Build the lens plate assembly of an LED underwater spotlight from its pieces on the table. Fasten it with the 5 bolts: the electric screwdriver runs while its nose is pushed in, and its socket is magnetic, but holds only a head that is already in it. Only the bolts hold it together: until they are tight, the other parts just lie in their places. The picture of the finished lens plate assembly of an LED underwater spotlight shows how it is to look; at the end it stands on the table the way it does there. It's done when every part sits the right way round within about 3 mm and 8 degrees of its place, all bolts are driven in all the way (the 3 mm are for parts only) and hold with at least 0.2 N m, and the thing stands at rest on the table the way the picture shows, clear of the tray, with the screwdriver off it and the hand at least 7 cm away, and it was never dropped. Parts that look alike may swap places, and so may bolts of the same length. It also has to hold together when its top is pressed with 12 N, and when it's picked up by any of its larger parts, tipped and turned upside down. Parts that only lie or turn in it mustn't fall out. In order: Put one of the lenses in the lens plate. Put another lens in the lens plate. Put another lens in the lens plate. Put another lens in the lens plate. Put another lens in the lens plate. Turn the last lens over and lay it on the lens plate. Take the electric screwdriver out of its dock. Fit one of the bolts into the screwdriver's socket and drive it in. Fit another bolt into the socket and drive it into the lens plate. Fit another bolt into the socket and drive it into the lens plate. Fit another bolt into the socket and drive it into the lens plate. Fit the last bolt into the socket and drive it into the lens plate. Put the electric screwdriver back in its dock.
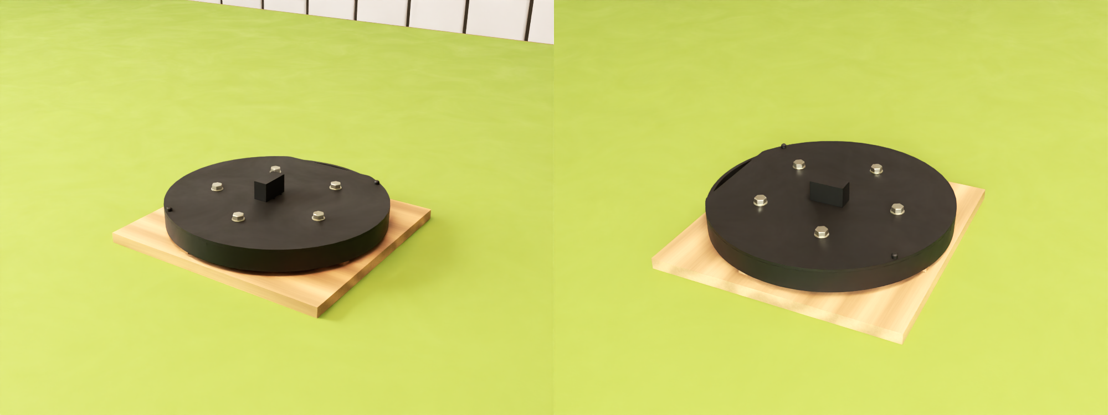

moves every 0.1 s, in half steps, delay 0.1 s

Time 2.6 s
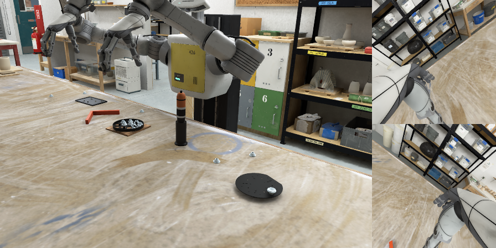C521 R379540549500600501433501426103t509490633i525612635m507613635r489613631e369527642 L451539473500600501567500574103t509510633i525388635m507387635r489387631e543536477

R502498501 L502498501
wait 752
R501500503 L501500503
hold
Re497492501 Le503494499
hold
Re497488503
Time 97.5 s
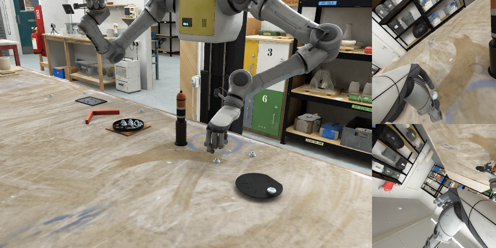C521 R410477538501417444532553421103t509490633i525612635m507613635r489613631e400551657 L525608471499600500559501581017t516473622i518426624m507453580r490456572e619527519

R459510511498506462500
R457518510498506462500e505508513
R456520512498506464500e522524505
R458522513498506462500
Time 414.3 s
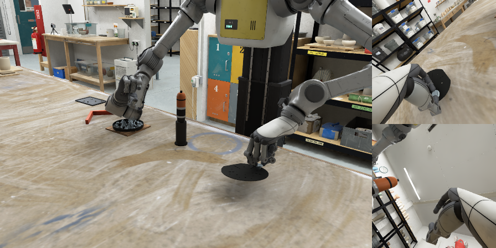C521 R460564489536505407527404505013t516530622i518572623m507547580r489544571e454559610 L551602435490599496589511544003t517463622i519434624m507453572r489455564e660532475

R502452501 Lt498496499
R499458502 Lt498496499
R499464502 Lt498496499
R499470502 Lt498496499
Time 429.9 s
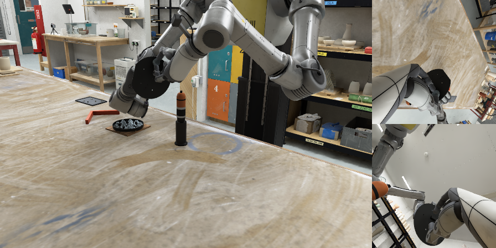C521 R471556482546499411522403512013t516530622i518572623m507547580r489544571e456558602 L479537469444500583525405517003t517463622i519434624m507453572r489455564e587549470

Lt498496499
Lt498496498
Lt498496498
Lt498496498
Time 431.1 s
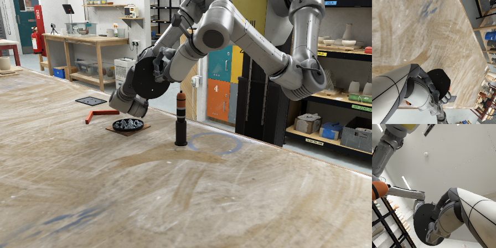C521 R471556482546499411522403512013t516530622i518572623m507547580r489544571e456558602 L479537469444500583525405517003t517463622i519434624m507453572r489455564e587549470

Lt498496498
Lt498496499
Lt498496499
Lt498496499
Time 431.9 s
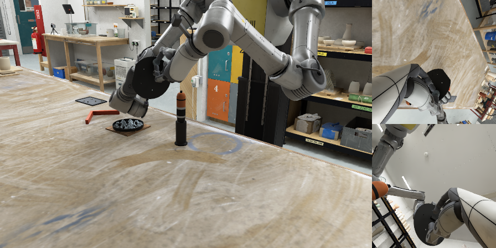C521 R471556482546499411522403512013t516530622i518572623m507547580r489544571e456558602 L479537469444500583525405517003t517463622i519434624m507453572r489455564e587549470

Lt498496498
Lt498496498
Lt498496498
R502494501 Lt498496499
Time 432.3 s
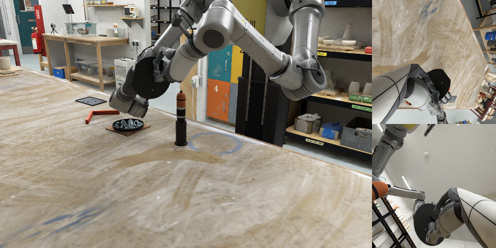C521 R471556482546499411522403512013t516530622i518572623m507547580r489544571e456558602 L479537469444500583525405517003t517463622i519434624m507453572r489455564e587549470

R502490496 Lt498496499
R501486492498500499500 Lt498496499
R503482488497502501500 Lt498496499
R505478483497502501500 Lt498496499
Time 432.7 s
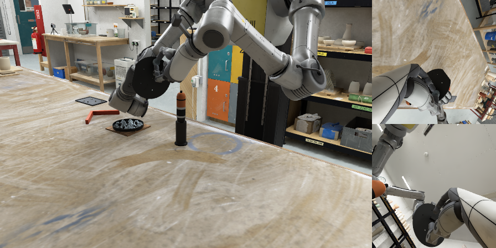C521 R471554481546498411522403513013t516530622i518572623m507547580r489544571e456558600 L479537469444500583525405517003t517463622i519434624m507453572r489455564e587549470

R504474480497502501500 Lt498496499
R502474479497502501500 Lt498496498
R504478480497502503500 Lt498496498
R506484481 Lt498496498
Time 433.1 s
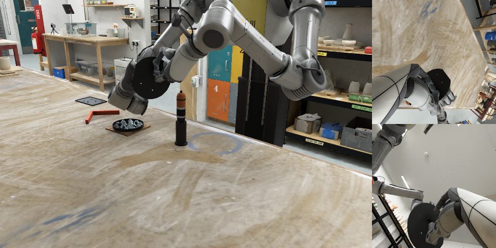C521 R472549476545497411523404515013t516530622i518572623m507547580r489544571e456557596 L479537469444500583525405517003t517463622i519434624m507453572r489455564e587549470

R508488482 Lt498496499
R508492486500502500500 Lt498496499
R507496488 Lt498496499
R506498492 Lt498496499
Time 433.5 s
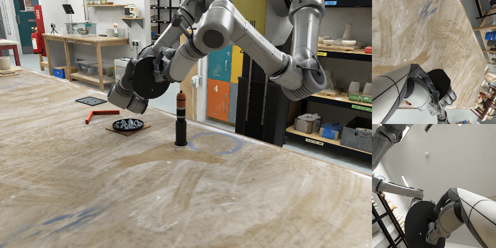C521 R473548472544497410524404515013t516530622i518572623m507547580r489544571e457556593 L479538469444500583525405517003t517463622i519434624m507453572r489455564e587549470

R504498495 Lt498496499
R504498500 Lt498496499
Lt498496499
R502498501 Lt498496498
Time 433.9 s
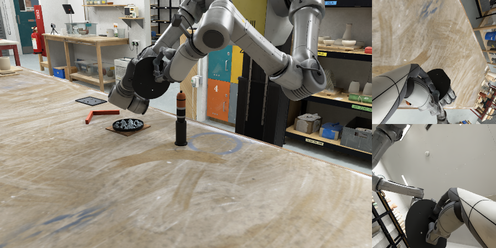C521 R474548471544497410524404515013t516530622i518572623m507547580r489544571e457556592 L479538469444500583525405517003t517463622i519434623m507453572r489455564e587549470

Lt498495498
Lt498495498
Rt500502500i499498500 Lt498495498
Rt501505500i500496500 Lt498495498
Ri500496500 Lt498495498
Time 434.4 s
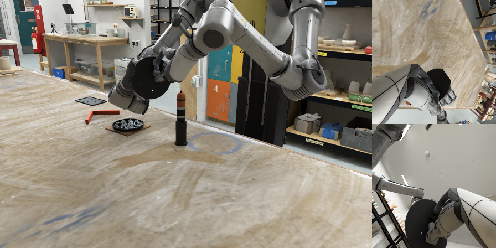C521 R474548471544497410524404515012t516531622i518571623m507547580r489544571e457556592 L479538468444500583525405517003t517463622i519434623m507453572r489455564e587549470

Rt501505500i501496500 Lt498495498
Rt501505500i501496500 Lt498495498
Rt501505500i501496500 Lt498495498
Rt501505500i500496500 Lt498495498
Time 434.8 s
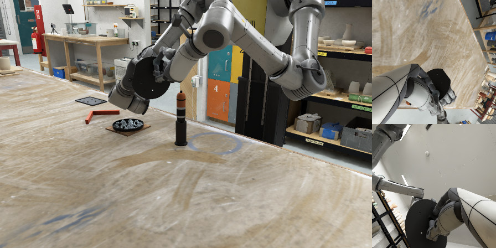C521 R474548471544497410524404515003t517537622i519566623m507547580r489544571e457556592 L479538468444500583525405517003t517463622i519434623m507453572r489455564e587549470

Rt501505500i500496500 Lt498495498
Rt500499500i500496500 Lt498495499
Ri500496501 Lt498495499
Ri500496501 Lt498495499
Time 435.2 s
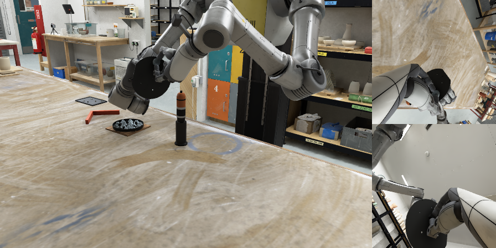C521 R474548471544497410524404515000t518539623i519562624m507547580r489544571e457556592 L479537469444500583525405517003t517463622i519434623m507453572r489455564e587549470

Ri500495500 Lt498495498
Rt500502499i500499499 Lt498495498i501505498
Rt501505498i501497497m500500499r500500499 Lt498495498
Rt501507498i501495497m500500496r500500497 Lt498495498
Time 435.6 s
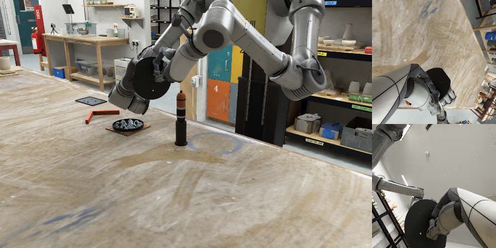C521 R474548471544497410524404515000t517537622i519559624m507547580r489544571e457556592 L479538469444500583525405517003t517463622i519434623m507453572r489455564e587549470

Lt498495498
Rm500500496r500500497 Lt498495498
Rm500500497r500500497 Lt498495498
Rt500505498m500500497r500500497 Lt498495498
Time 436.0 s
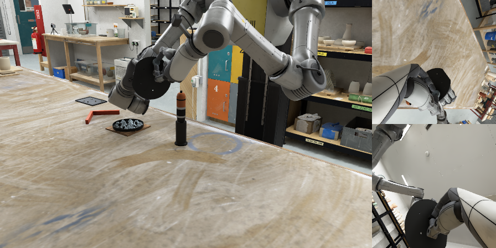C521 R474548471544497410524404515000t518539622i519559624m507547576r489544568e457556592 L479537469444500583525405517003t517463622i519434623m507453572r489455564e587549470

Rt500505498m500500497r500500497 Lt498495498
Rt500505498m500500497r500501497 Lt498497499i500503499
Rt500505499m500500497r500501497 Lt500499500i500501500
Rt500505499m500500497r500501497 Lt500501500i500499500
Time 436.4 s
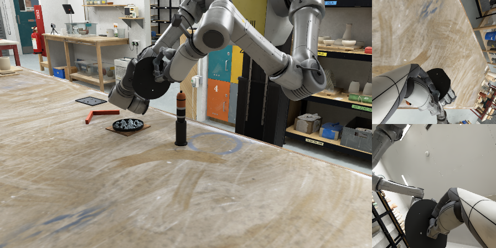C521 R474548471544497410524404515000t518539622i519559624m507547572r489544564e457556592 L479537469444500583525405517003t517463622i519434623m507453572r489455564e587549470

Rm500501497
Rt500505498r500501498 Lt500502500i500498500
Rt500505498m500501498 Li500498500
Rt500505498m500501499r500501499 Lt500503500i500497500
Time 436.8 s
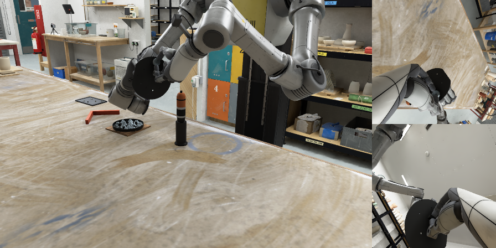C521 R474548471544497410524404515000t518539622i519559624m507548568r489546561e457556592 L479537469444500583525405517005t517464622i519433623m507453572r489455564e587549470

Rt500505498 Li500499500
Rt500505499
Rt500505499
Rt500505499
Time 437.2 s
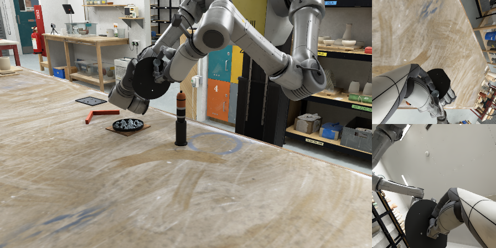C521 R474548471544497410524404515000t518539622i519559624m507549568r489546560e457556592 L479537469444500583525405517008t517467622i519431623m507453572r489455564e587549470

Rt500505498
Rt500505498
Rt500505498
Rt500505498
Rt500505499
Rt500505499 Lt500503500i500498500m500500501r500500501
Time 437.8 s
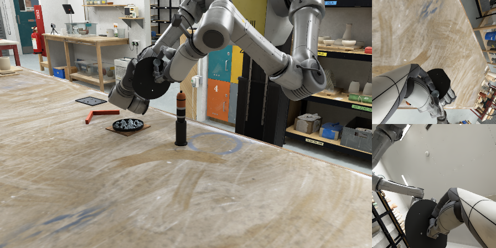C521 R474548471544497410524404515000t518539622i519559624m507549568r489546560e457556592 L479537469444500583525405517008t517467622i519431623m507453572r489455564e587549470

Rt500505499 Lt499507500i499494500m500500504r500501504
Rt500505498 Lm500500506r500501505
Rt500505498 Lm500500506r500501505
Rt500505498 Li499498500
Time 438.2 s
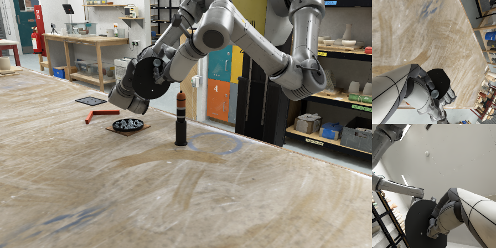C521 R474548471544497410524404515000t518539622i519559624m507549568r489546560e457556592 L479537469444500583525405517017t516473622i518426623m507453578r489456569e587549470

Rt500505498 Lm500500502r500501502
Rt500505498
Rt500505499
Rt500505499
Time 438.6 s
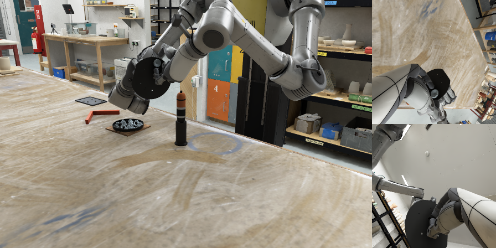C521 R474548471544497410524404515000t518539622i519559624m507549568r489546560e457556592 L479537469444500583525405517018t516474622i517425623m507453580r489457571e587549470

Rt500505499 Lr500500501
Rt500505498
Rt500505498
Rt500505498
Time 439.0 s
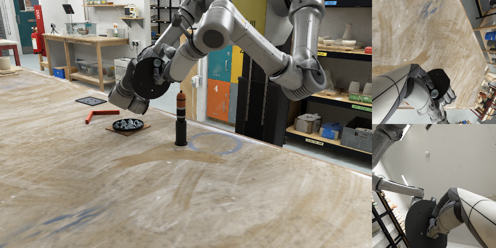C521 R474548471544497410524404515000t518539622i519559624m507549568r489546560e457556592 L479537469444500583525405517018t516474622i517425623m507453580r489457572e587549470

Rt500505498
Rt500505499
Rt500505499
Rt500505499
Rt500505498
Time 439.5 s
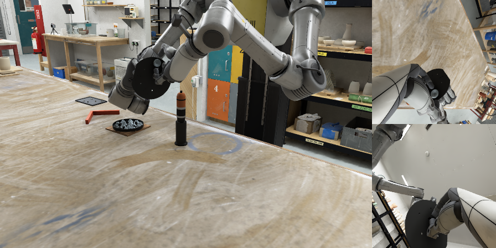C521 R474548471544497410524404515000t518539622i519559624m507549568r489546560e457556592 L479537469444500583525405517018t516474622i517425623m507453580r489457572e587549470

Rt500505498
Rt500505498
Rt500505498
Rt500505499
Rt500505499
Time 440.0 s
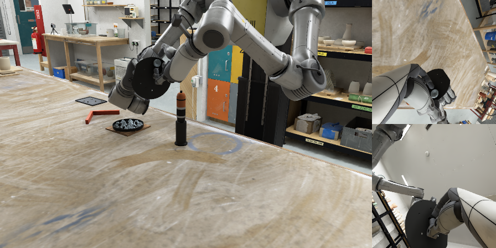C521 R474548471544497410524404515000t518539622i519559624m507549568r489546560e457556592 L479537469444500583525405517018t516474622i517425623m507453580r489457572e587549470

Rt500505499
Rt500505498
Rt500505498
Rt500505498
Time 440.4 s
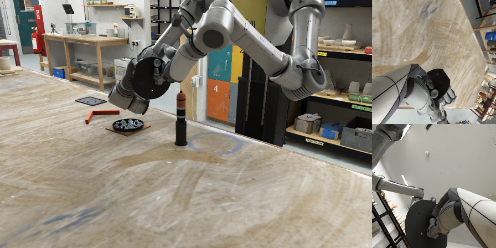C521 R474548471544497410524404515000t518539622i519559624m507549568r489546560e457556592 L479537469444500583525405517018t516474622i517425623m507453580r489457572e587549470

Rt500505498
Rt500505498
Rt500505499
Rt500505499
Rt500505499
Rt500505498
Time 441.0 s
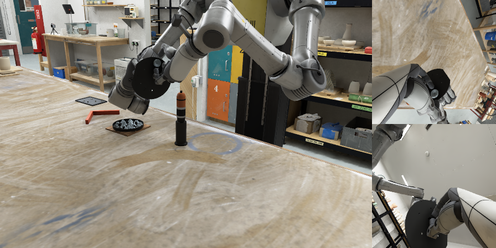C521 R474548471544497410524404515000t518539622i519559624m507549568r489546560e457556592 L479537469444500583525405517018t516474622i517425623m507453580r489457572e587549470

Rt500505498
Rt500505498
Rt500505498
Rt500505499
Rt500505499
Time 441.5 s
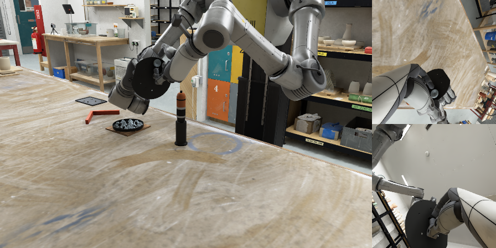C521 R474548471544497410524404515000t518539622i519559624m507549568r489546560e457556592 L479537469444500583525405517018t516474622i517425623m507453580r489457572e587549470

Rt500505499
Rt500505498
Rt500505498
Rt500505498
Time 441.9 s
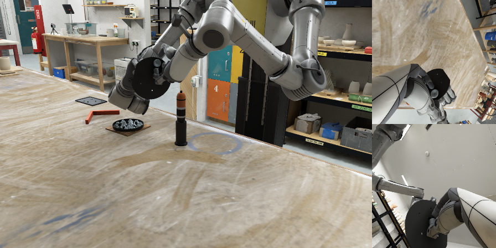C521 R474548471544497410524404515000t518539622i519559624m507549568r489546560e457556592 L479537469444500583525405517018t516474622i517425623m507453580r489457572e587549470

Rt500505498
Rt500505498
Rt500505499
Rt500505499
Rt500505499
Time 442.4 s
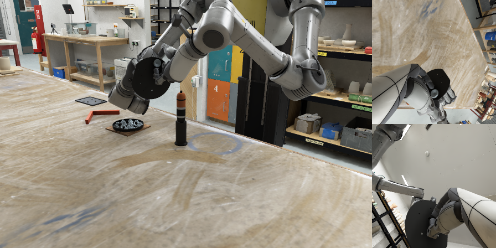C521 R474548471544497410524404515000t518539622i519559624m507549568r489546560e457556592 L479537469444500583525405517018t516474622i517425623m507453580r489457572e587549470

Rt500505498
Rt500505498
Rt500505498
Rt500505498
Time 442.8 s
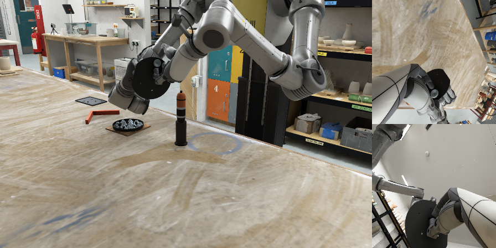C521 R474548471544497410524404515000t518539622i519559624m507549568r489546560e457556592 L479537469444500583525405517018t516474622i517425623m507453580r489457572e587549470

Rt499505499
Rt499505499
Rt499505499
Rt500505498
Rt500505498
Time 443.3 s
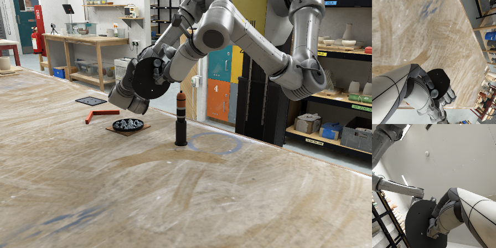C521 R474548471544497410524404515000t518539622i519559624m507549568r489546560e457556592 L479537469444500583525405517018t516474622i517425623m507453580r489457572e587549470

Rt499505498
Rt499505498
Rt499505498
Rt499505498
Rt499505499
Rt499505499
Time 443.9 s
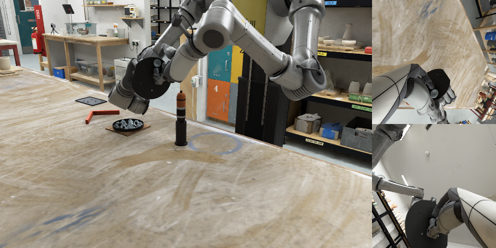C521 R474548471544497410524404515000t518539622i519559624m507549568r489546560e457556592 L479537469444500583525405517018t516474622i517425623m507453580r489457572e587549470

Rt499505499
Rt499505498
Rt499505498
Rt499505498
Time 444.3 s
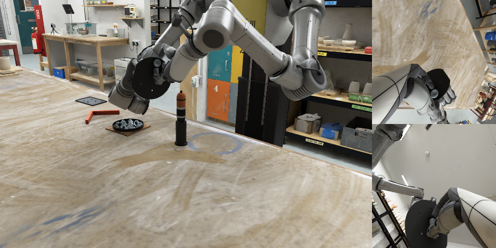C521 R474548471544497410524404515000t518539622i519559624m507549568r489546560e457556592 L479537469444500583525405517018t516474622i517425623m507453580r489457572e587549470

Rt499505498
Rt499505498
Rt499505499
Rt499505499
Rt499505499
Rt499505498
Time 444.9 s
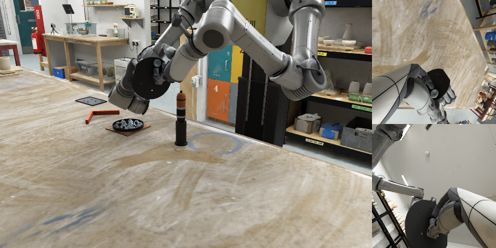C521 R474548471544497410524404515000t518539622i519559624m507549568r489546560e457556592 L479537469444500583525405517018t516474622i517425623m507453580r489457572e587549470

Rt499505498
Rt499505498
Rt499505498
Rt499505498
Rt499505498
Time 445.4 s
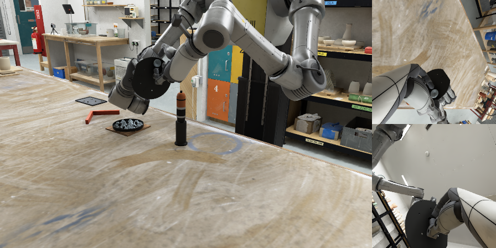C521 R474548471544497410524404515000t518539622i519559624m507549568r489546560e457556592 L479537469444500583525405517018t516474622i517425623m507453580r489457572e587549470

Rt499505499
Rt499505499
Rt499505499
Rt499505498
Rt499505498
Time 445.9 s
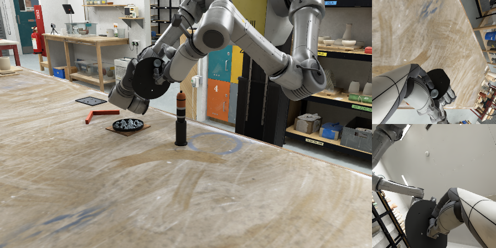C521 R474548471544497410524404515000t518539622i519559624m507549568r489546560e457556592 L479537469444500583525405517018t516474622i517425623m507453580r489457572e587549470

Rt499505498
Rt499505498
Rt499505498
Rt499505498
Rt499505499
Rt499505499
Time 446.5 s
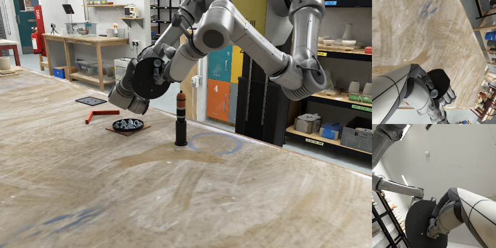C521 R474548471544497410524404515000t518539622i519559624m507549568r489546560e457556592 L479537469444500583525405517018t516474622i517425623m507453580r489457572e587549470

Rt499505499
Rt499505498
Rt499505498
Rt499505498
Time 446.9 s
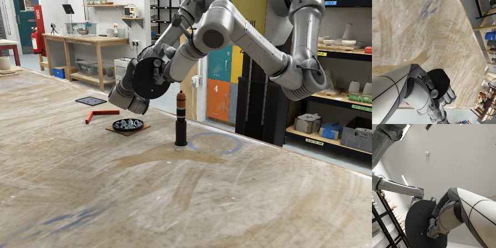C521 R474548471544497410524404515000t518539622i519559624m507549568r489546560e457556592 L479537469444500583525405517018t516474622i517425623m507453580r489457572e587549470

R500498504t499505498 L502498501
R498498510t499505498 L506500496
R494498519t499505498 L512500488
R488500530502502501500t499505499 L520498474
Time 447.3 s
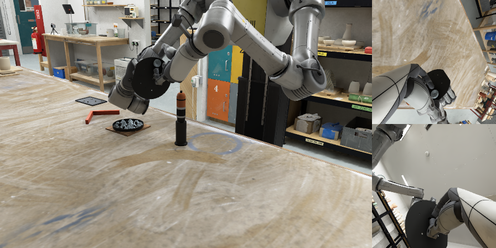C521 R473548472544497410524404515000t518539622i519559624m507549568r489546560e457556594 L480538468444500583525405517018t516474622i517425623m507453580r489457572e588549470

R484502539506506502500t499505499 L526498463498500499500
R484506539510510506500t499505499 L528504460493504501500
R487512536516516509500t499505498 L523512466486510503500
R489516532520520510500t499505498e487504566 L507518488478516502500
